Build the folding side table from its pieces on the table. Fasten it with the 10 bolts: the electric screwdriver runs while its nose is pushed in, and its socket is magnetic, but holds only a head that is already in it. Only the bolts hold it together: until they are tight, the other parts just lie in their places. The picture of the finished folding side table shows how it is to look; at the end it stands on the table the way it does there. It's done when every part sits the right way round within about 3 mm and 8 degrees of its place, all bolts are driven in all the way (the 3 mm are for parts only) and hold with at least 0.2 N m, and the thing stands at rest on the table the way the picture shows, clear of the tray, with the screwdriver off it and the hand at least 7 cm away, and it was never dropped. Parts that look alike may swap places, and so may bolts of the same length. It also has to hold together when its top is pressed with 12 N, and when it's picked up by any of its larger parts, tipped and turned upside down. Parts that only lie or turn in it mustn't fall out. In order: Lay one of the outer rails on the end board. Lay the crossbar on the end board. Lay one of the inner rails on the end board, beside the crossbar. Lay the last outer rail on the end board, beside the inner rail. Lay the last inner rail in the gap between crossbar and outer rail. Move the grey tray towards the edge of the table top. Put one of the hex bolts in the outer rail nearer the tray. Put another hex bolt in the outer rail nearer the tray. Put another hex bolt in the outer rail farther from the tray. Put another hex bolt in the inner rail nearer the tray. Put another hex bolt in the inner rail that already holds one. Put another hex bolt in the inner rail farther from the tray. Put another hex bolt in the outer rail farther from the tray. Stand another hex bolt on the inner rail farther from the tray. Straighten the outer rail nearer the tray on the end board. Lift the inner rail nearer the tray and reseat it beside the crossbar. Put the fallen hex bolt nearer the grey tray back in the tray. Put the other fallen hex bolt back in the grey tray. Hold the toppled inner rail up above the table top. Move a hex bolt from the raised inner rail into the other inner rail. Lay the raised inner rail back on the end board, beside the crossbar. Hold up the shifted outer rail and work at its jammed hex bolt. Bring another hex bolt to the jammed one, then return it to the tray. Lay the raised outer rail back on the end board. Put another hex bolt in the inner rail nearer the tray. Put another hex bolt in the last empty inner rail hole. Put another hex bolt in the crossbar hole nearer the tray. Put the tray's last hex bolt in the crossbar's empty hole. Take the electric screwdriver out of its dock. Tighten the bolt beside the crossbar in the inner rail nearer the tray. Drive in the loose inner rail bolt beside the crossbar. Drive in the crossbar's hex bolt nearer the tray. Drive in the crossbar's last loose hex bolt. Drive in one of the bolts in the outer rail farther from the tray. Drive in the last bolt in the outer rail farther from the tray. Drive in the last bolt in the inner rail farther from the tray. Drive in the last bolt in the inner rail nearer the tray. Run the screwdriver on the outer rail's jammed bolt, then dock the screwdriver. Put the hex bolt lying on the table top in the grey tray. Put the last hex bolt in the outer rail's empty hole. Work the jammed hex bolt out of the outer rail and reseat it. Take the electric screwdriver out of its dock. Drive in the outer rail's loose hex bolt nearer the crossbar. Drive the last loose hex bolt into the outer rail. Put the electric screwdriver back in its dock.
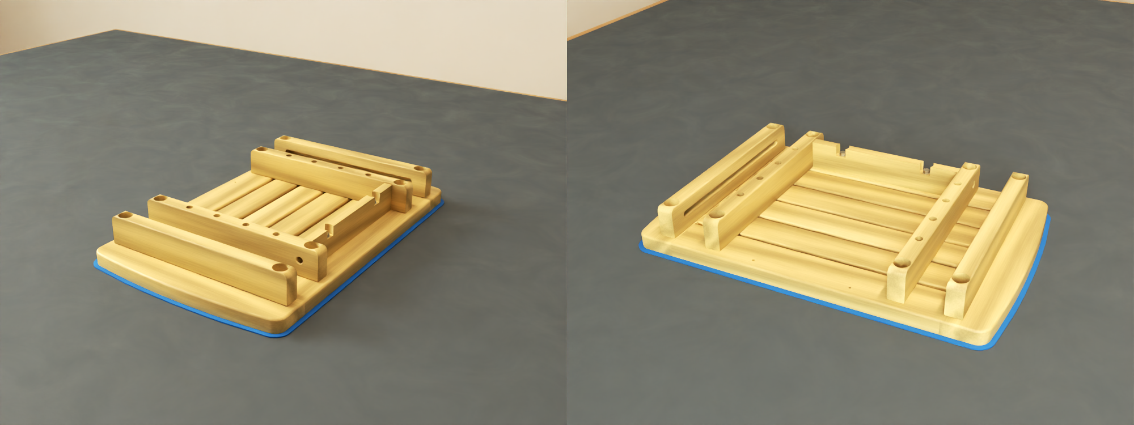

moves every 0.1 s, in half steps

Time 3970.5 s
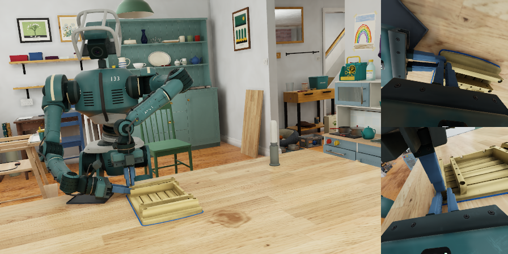C509 R437604555589532533534501406013e348572598 L437599556501600499591499541006e490507593

hold
hold
hold
hold
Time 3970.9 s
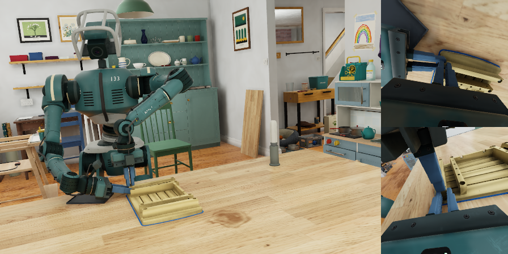C509 R437604555589532533534501406013e348572598 L437599556501600499591499541006e490507593

hold
hold
hold
hold
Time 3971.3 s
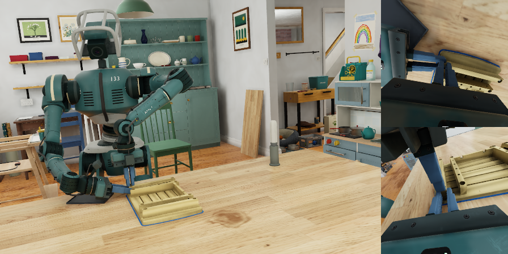C509 R437604555589532533534501406013e348572598 L437599556501600499591499541006e490507593

hold
hold
hold
hold
hold
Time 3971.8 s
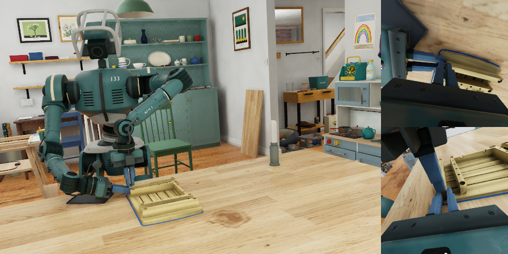C509 R437604555589532533534501406013e348572598 L437599556501600499591499541006e490507593

hold
hold
hold
hold
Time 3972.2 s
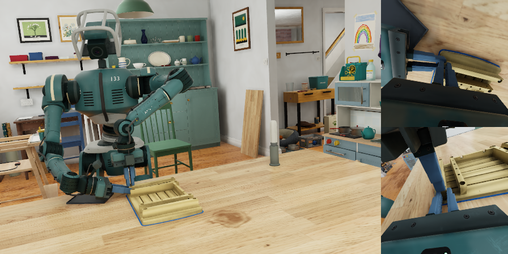C509 R437604555589532533534501406013e349572598 L437599556501600499591499541006e490507593

hold
hold
hold
hold
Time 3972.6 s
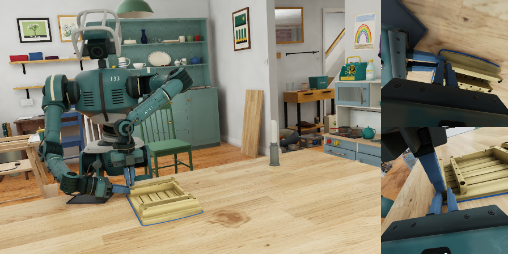C509 R437604555589532533534501406013e349572598 L437599556501600499591499541006e490507593

hold
hold
hold
hold
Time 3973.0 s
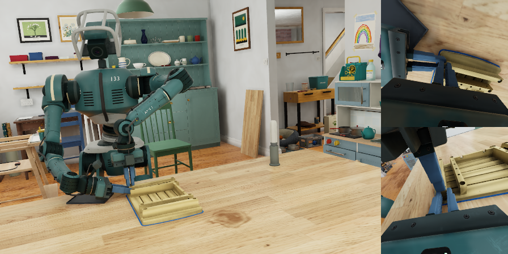C509 R437604555589532533534501406013e349572598 L437599556501600499591499541006e490507593

hold
hold
hold
hold
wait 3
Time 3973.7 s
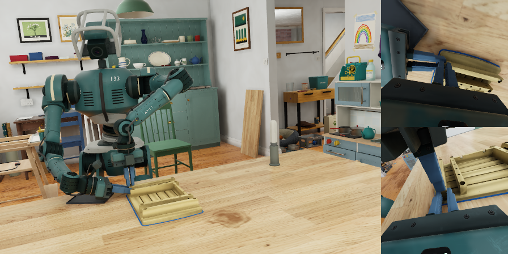C509 R437604555589532533534501406013e349572598 L437599556501600499591499541006e490507593

hold
hold
hold
hold
hold
